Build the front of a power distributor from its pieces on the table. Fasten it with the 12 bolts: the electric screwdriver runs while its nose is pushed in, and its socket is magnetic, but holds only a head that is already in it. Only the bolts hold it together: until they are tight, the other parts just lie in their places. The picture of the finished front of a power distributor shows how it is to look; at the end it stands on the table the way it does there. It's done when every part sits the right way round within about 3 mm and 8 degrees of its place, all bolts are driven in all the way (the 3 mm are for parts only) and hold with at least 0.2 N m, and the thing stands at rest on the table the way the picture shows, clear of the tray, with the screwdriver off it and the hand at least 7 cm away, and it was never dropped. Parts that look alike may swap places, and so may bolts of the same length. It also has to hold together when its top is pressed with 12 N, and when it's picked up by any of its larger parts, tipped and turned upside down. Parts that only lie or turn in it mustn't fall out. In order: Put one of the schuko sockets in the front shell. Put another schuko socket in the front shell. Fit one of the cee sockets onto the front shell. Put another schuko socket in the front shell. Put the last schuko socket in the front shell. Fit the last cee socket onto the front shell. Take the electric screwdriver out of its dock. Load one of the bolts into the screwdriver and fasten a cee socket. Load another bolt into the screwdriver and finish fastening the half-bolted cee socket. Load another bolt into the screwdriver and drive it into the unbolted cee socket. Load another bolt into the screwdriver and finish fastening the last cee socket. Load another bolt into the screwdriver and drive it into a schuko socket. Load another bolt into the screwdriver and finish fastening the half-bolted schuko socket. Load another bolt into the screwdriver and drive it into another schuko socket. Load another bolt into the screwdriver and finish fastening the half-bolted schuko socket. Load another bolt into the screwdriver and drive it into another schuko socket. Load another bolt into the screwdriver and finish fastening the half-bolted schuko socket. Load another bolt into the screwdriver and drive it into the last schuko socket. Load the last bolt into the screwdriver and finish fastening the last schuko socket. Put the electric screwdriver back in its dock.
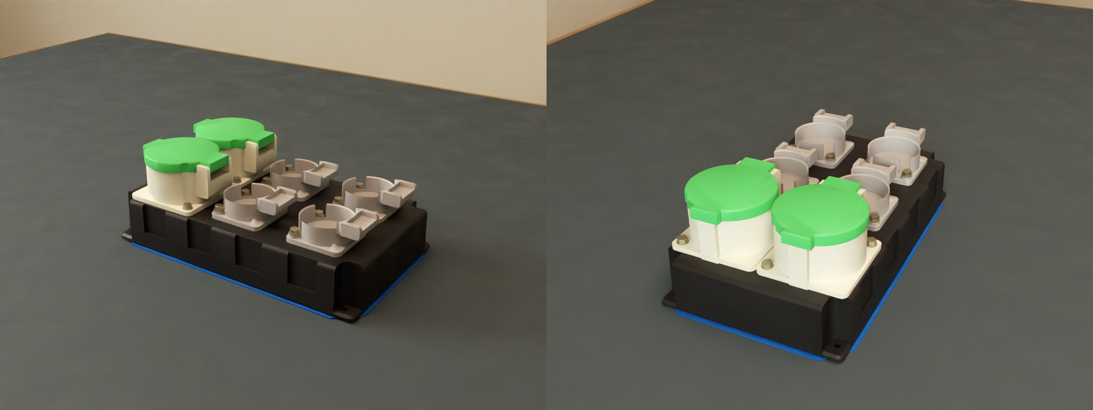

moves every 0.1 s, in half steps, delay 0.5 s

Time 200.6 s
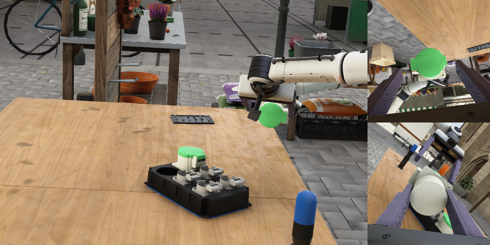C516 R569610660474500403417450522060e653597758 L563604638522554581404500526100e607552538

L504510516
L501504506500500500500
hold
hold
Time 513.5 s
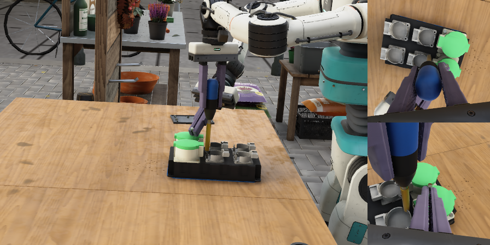C516 R514630662459559431414500551003e565557772 L525610660502600496407501464036e550549592

hold
hold
hold
hold
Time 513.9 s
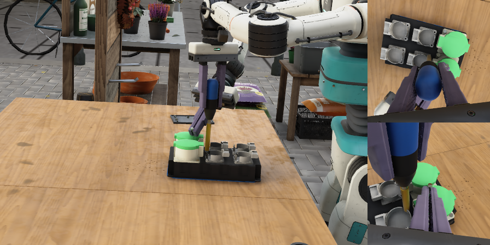C516 R514630662459559431414500551003e565557772 L525610660502600496407501464036e550549592

hold
hold
hold
hold
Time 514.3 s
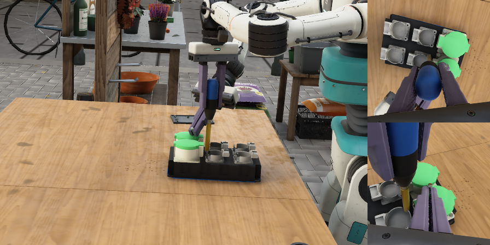C516 R514630662459559431414500551003e565557772 L525610660502600496407501464036e550549592

hold
hold
hold
hold
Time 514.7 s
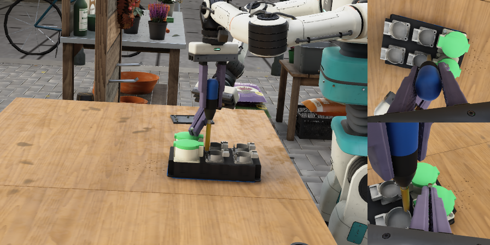C516 R514630662459559431414500551003e565557772 L525610660502600496407501464036e550549592

hold
hold
hold
hold
